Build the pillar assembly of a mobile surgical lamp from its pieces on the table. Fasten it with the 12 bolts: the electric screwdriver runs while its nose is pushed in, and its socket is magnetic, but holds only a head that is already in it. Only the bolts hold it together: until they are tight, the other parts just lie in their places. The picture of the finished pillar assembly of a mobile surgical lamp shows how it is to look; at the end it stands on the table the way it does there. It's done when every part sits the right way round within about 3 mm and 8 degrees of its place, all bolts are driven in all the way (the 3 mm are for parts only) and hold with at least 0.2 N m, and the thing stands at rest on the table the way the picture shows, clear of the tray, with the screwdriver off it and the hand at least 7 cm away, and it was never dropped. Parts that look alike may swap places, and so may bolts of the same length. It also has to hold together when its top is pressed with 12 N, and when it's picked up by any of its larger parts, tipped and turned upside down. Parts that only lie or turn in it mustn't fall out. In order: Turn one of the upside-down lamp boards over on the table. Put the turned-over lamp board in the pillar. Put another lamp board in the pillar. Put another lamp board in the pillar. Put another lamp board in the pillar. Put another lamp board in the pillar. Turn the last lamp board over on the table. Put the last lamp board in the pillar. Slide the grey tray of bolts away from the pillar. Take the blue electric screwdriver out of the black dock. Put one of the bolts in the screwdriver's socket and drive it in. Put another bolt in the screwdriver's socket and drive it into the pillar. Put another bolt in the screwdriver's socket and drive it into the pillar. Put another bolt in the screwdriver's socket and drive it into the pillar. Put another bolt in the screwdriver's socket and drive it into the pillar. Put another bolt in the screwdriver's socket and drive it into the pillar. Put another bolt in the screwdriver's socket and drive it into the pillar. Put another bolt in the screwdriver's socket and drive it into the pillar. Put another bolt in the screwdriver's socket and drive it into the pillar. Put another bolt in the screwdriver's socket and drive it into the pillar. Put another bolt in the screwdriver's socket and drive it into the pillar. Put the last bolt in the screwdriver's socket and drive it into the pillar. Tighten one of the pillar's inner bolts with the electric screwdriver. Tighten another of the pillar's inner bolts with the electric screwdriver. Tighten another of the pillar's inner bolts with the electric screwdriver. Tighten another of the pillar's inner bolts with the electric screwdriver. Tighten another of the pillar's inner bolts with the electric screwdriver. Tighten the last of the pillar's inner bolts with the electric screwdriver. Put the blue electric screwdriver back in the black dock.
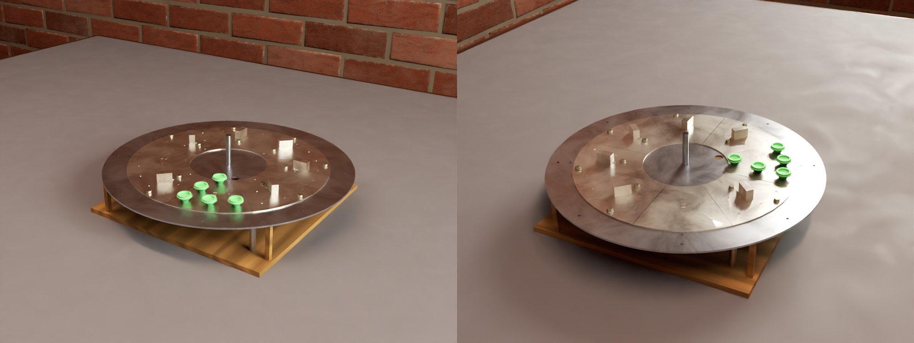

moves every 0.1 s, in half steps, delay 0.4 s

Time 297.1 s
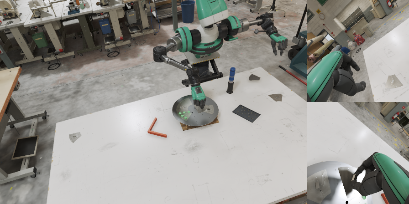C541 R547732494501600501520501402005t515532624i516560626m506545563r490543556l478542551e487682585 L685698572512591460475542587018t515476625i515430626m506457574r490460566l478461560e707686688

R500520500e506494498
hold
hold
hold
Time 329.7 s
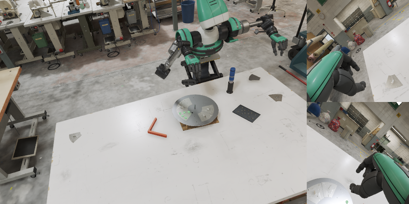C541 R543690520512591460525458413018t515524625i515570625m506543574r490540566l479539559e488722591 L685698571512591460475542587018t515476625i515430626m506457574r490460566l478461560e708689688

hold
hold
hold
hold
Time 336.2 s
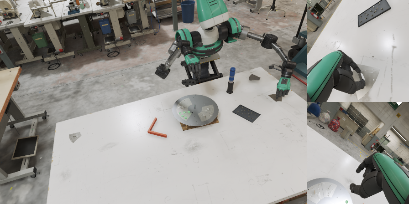C541 R543690520512591460525458413018t515524625i515570625m506543574r490540566l479539559e488723591 L685762536500600500548500588011t515472625i515435626m506457574r490460566l478461560e699710640

R500500500 Lm500500497r500500497
Lm500500497r500500497l500500498
Lm500500497r500500497l500500498
Lm500500497l500500498
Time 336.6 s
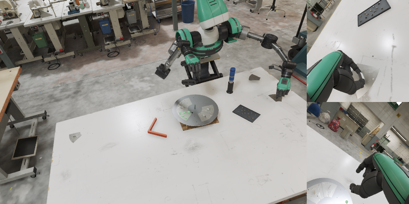C541 R543690520512591460525458413018t515524625i515570625m506543574r490540566l479539559e488723591 L685762536500600500548500588006t515469624i516440624m506457571r490460563l479461557e699710640

Li501507498m500500497r500499497l500499498
Lm500500497
Ll500499499
Lm500499498r499499499l500499499
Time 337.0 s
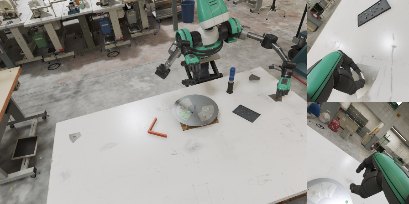C541 R543690521512591460525458413018t515524625i515570625m506543574r490540566l479539559e488723591 L685762536500600500548500588005t515469624i516440624m506456567r490460559l479461554e699710640

hold
Lm500499499r500499499l500499499
Lr500498499
hold
L500492500
L500472500
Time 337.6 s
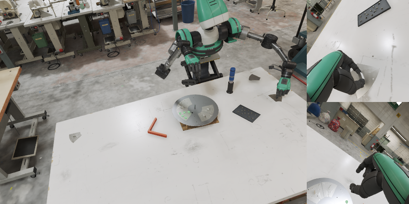C541 R543690520512591460525458413018t515524625i515570625m506543574r490540566l479539559e488723591 L685762536500600500548500588006t515469624i516441624m506455563r490458556l478458551e699710640

L505446503500502500500i501508497
L513422515500508500500
L522408526500516500500
L528406531500520500500e512464511
L534408534500526500500
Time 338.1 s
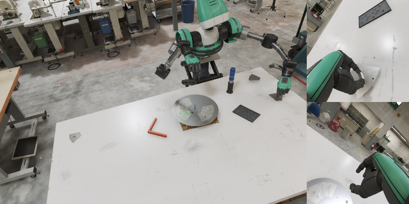C541 R543690520512591460525458413018t515524625i515570625m506543574r490540566l479539559e488723591 L685758536500600500548500588006t515468624i516440625m506455563r490457556l478458551e700710640

L539412541500532500500
L547418547501538502500
L552422550503544500500
L554426556502548499500
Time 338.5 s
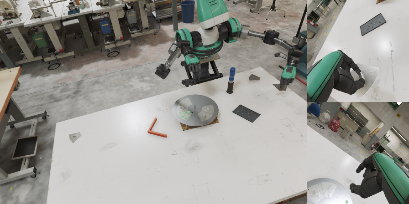C541 R543690520512591460525458413018t515524625i515570625m506543574r490540566l479539559e488723591 L690739542501600499558500581006t515468624i516440624m506455563r490457556l478458551e702704642

L555430561500550500500
L555434563501548502500
L550440560503544500500
L542450554502538499500
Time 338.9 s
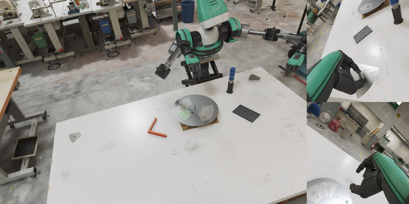C541 R543690520512591460525458413018t515524625i515570625m506543574r490540566l479539559e488723591 L700722552501600499579500561006t515468624i516440624m506455563r490457556l478458551e703698642

L530464540502532499500e490454488
L522476526502522499500e493450495
L513486513
hold
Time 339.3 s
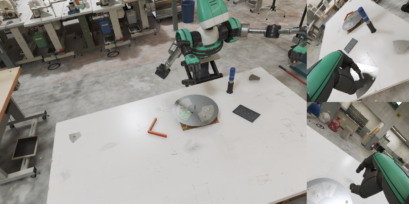C541 R543690520512591460525458413018t515524625i515570625m506543574r490540566l479539559e488723591 L712708566500600498596501529006t515468624i516440624m506455563r490457556l478458551e701689638

hold
hold
hold
hold
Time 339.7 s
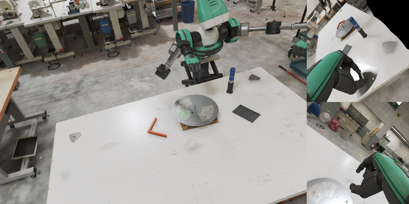C541 R543690520512591460525458413018t515524625i515570625m506543574r490540566l479539559e488723590 L715704569500600499598500519006t515468624i516440624m506455563r490457556l478458551e700682637

B500496500
B500489500
Li501509498 B500482500
B501476500
L496496501 B501470500
Li502509497 B500464501
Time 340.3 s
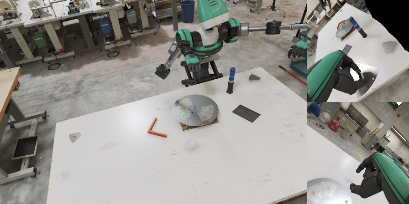C541 R542690520511591460525458413018t515524625i515570625m506543574r490540566l479539559e486723590 L714705569500600499598500520006t515468624i516440624m506455563r490457556l478458551e698682637

B500458501
B501453501
B501448500
B501443500
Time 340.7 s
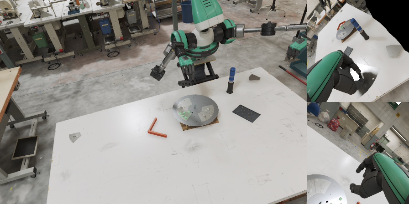C541 R530690516512591460525458413018t515524625i515570625m506543574r490540566l479539559e474723586 L702705565500600499598500520006t515468624i516440625m506455563r490457556l478458551e686682633

B501439501
B501436501
B501434501
B501431501
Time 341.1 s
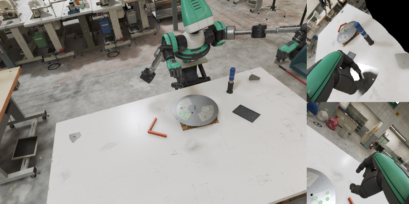C541 R509690510512591460525458413018t515524625i515570625m506543574r490540566l479539559e453723580 L681705559500600499598500520006t515468624i516440625m506455563r490457556l478458551e665682627

B501429501
B501428501
B501429501
Lt501491498 B501429500
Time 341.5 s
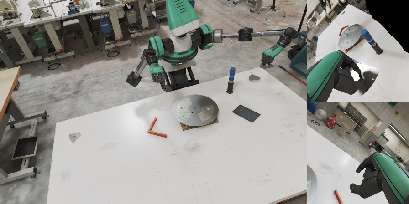C541 R482690502512591460525458413018t515524625i515570625m506543574r490540566l479539559e426723572 L654704552500600499598500520006t515468624i516440625m506455563r490457556l478458551e637682620

B501430500
B501431501
B501433501
B501436501
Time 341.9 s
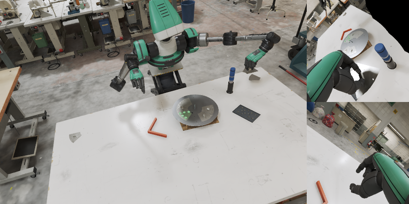C541 R452690493512591460526458413018t515524625i515570625m506543574r490540566l479539559e397723563 L624704543500600499598500520006t515468624i516440625m506455563r490457556l478458551e608682611

B501440501
B501444501
B501449500
B501454500
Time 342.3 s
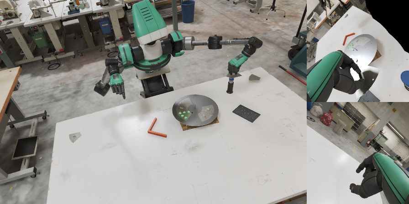C541 R428690486512591460526458413018t515524625i515570625m506543574r490540566l479539559e376723556 L600704536501600499598500520006t515469624i516440625m506455563r490457556l478458551e587682605

B501459500
Li501509497 B501464501
B501470501
B500477500
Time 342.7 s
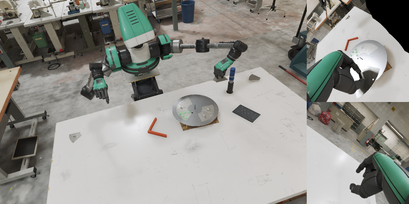C541 R404690478512591460526458413018t515524625i515570625m506543574r490540566l479539559e348723548 L575704529501600499598500521006t515469624i516440625m506455563r490457556l478458551e559682597

B500484500
B500490500
hold
Lt502490498
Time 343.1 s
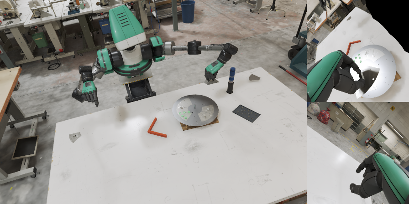C541 R392690474513591460526458413018t515524625i515570625m506543574r490540566l479539559e338723544 L564704526501600499598500521006t515469624i516440625m506455563r490457556l478458551e549682594

hold
hold
Lt501490497
hold
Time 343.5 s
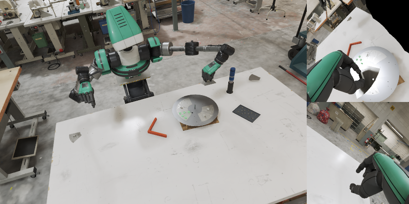C541 R389690474513591460526458413018t515524625i515570625m506543574r490540566l479539559e333723543 L560704525501600499598500521006t515469624i516440625m506455563r490457556l478458551e544682593

hold
hold
hold
hold
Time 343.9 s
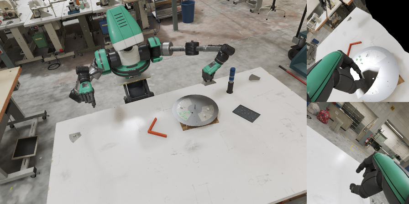C541 R389690474512591460526458413018t515524625i515570625m506543574r490540566l479539559e333723543 L560704525500600499598500521006t516468624i516440625m506455563r490457556l478458551e544682593

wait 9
Lt500491497
L498508501
L495530504
L494554505
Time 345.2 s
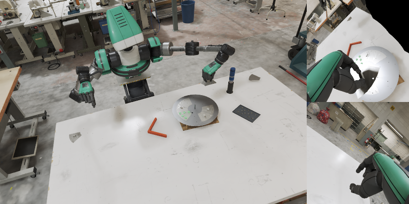C541 R389690474512591460526458413018t515524625i515570625m506543574r490540566l479539559e333723543 L561704525500600499598500521006t516468624i516440625m506455563r490457556l478458551e544682593

L491574505
L489588506500502500500
L489598509t501491498
L489598509e512532534
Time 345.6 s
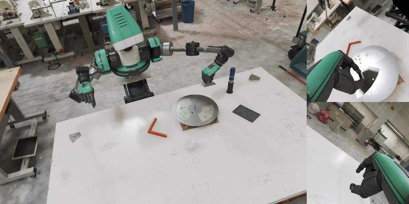C541 R389690474512591460526458413018t515524625i515570625m506543574r490540566l479539559e333723543 L560711525501600499598500521006t515469624i516440625m506455563r490457556l478458551e546686596

L489590509
L492576506
L494556502498502501500
L497534500
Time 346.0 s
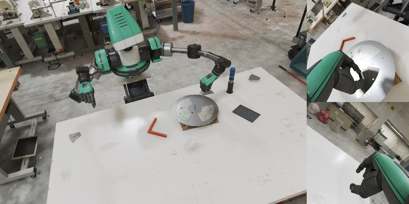C541 R389690474512591460526458413018t515524625i515570625m506543574r490540566l479539559e333723543 L558729527501600499598499520006t515469624i516440625m506455563r490457556l478458551e549693601

L500514500
hold
hold
Lt502490498
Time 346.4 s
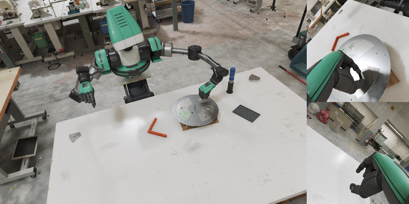C541 R389690474512591460526458413018t515524625i515570625m506543574r490540566l479539559e333723543 L556744527500600499598500519006t515469624i516440625m506455563r490457556l478458551e550699605

hold
hold
hold
hold
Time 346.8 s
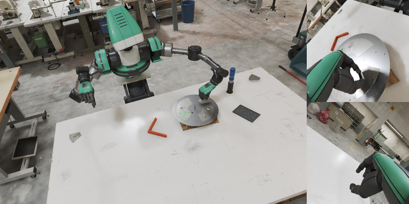C541 R389690474512591460526458413018t515524625i515570625m506543574r490540566l479539559e333723543 L556744527500600499598500519006t515469624i516440625m506455563r490457556l478458551e550699605

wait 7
L502506499500498500500
L506516498501496502500t500491497
L510522497503496503500
L509520495
L505516496500498500500
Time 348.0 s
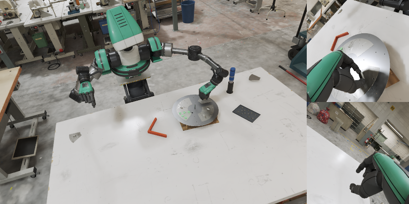C541 R389690474512591460526458413018t515524625i515570625m506543574r490540566l479539559e333723543 L556744527500600499598500519006t516469625i516440625m506455563r490457556l478458551e550699605

L502512499500498500500t501491497
L501508502
hold
hold
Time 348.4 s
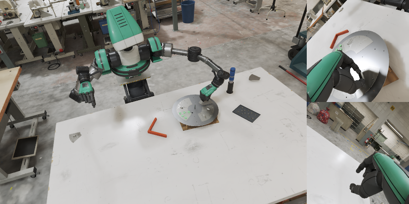C541 R389690474512591460526458413018t515524625i515570625m506543574r490540566l479539559e333723543 L558749527499600500598501522006t515469624i516440625m506455563r490457556l478458551e549700603

Lt502491498
hold
hold
hold
hold
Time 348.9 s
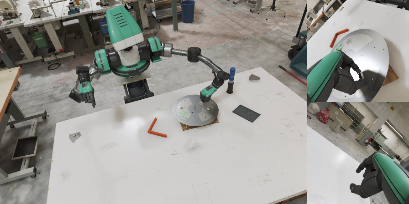C541 R389690474512591460526458413018t515524625i515570625m506543574r490540566l479539559e333723543 L558749526499600500597501522006t515469624i516440625m506455563r490457556l478458551e549701603

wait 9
L500506500
L502504499
L500504497500498500500
L499504496
L497506497
L497506497
L496506498i501509497
L496506498
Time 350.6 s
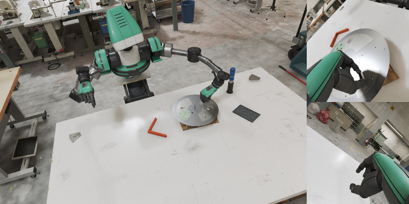C541 R389690474512591460526458413018t515524625i515570625m506543574r490540566l479539559e333723543 L558749526499600500597501523006t516469624i516440625m506455563r490457556l478458551e549701603

hold
hold
L499506498
hold
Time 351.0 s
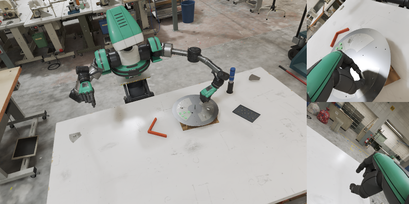C541 R389690474512591460526458413018t515524625i515570625m506543574r490540566l479539559e333723543 L558749526499600500597501523006t516469624i516441625m506455563r490457556l478458551e549701603

hold
Le495532497
Lt500491498
Lt500491498i502509497
Li501509497
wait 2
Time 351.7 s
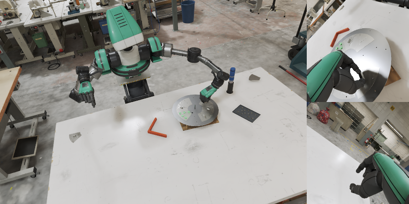C541 R389690474512591460526458413018t515524625i515570625m506544574r490540566l479539559e333723543 L557750525499600499597501523004t516468624i516442624m506455563r490457556l478458551e548703602

hold
Lt500491498
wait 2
L497506500501502502500
L497506500501504502500
L496506498500506500500
L495504497
L495504497t499491497
L495504497500502503500
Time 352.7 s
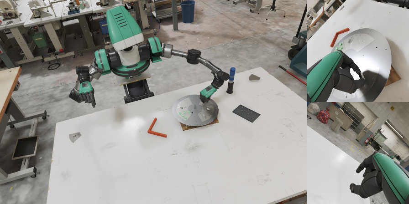C541 R389690474512591460526458413018t515524625i515570625m506544574r490540566l479539559e333723543 L557749525499600500597501523004t516468624i516442624m506455563r490457556l479458551e548705602

hold
hold
L499504498
hold
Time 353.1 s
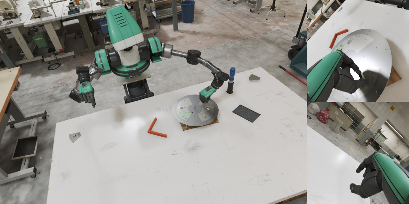C541 R389690474512591460526458413018t515524625i515570625m506544574r490540566l479539559e333723543 L557749525499600500598501520004t516468624i516443624m506455563r490457556l479458551e548705601

hold
hold
Le492530496
hold
Lt500491498
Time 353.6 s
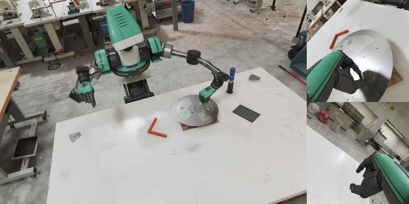C541 R389690474512591460526458413018t515524625i515570625m506544574r490540566l479539559e333723543 L556749525498600500598502520004t516468624i516443624m506455563r490457556l479458551e547705600

Li501508497
hold
hold
L500504500500500500500
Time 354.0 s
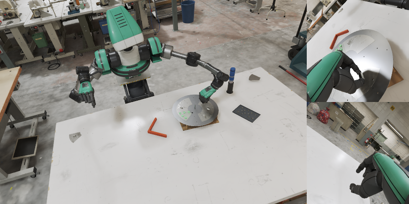C541 R389690474512591460526458413018t515524625i515570625m506544574r490540566l479539559e333723543 L556750524498600500598502520002t515466624i516444624m506455563r490457556l479458551e547708600

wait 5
Li501507497
Lt500497499i500503499
Lt500501500i500499500
Li500499500
Lt500502500i500499500
Lt500503500i500498500
Lt500502500i500499500
L500502500t500505501i500498500
L498498501i500499500
L500496500t500509501i500495501m500501504r500501503l500501503
L501492502t500506501i499496501m500501507r500501505l500501504
L500484500t500507501i499493501m500501507r500501505l500501504
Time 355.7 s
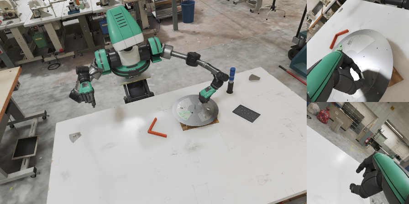C541 R389690474512591460526458413018t515524625i515570625m506544574r490540566l479539559e333723543 L556750524499600500598502520004t515467623i516441624m506455563r490457556l479458551e547708600

L498476501t500502500i499494500m500500506r500501505l500501504
L498474501m500500502r500501505l500501504
L500472500t500499500m500500502r500501504l500501503
L500480500i500499501m500500502l500501502
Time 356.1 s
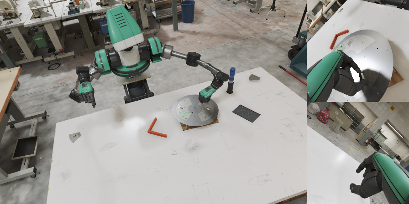C541 R389690474512591460526458413018t515524625i515570625m506544574r490540566l479539559e333723543 L556749525498600500598502520013t515475624i516437625m506456567r490458558l479459553e547708600

Lr500501501
L500498500
Lm500500501
hold
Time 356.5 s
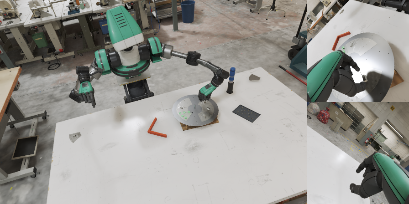C541 R389690474512591460526458413018t515524625i515570625m506544574r490540566l479539559e333723543 L556743525498600499598502520018t515477625i515431625m506457572r490459565l479461559e547706600

hold
hold
hold
hold
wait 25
